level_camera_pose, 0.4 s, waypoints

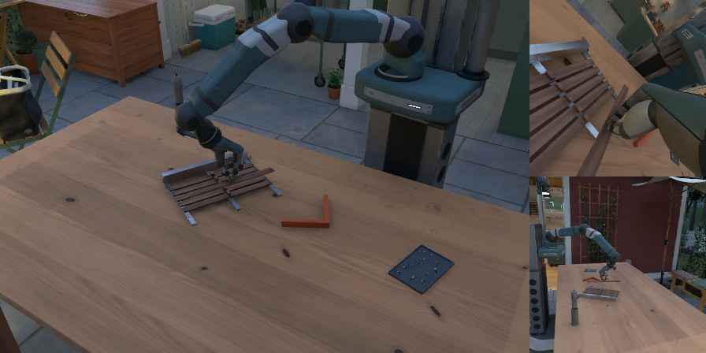R -106 786 1182, 5 98 -17, 82 6 57, 0, tips 15 38 124, 16 54 125, 7 45 63. Base. Camera 880, -1 55 83, 100 1 0
R474696546505598483582506557000t500500500i500500500m500500500 B500500500

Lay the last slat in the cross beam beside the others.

R474688546505591459557531576000t501508497i501493497
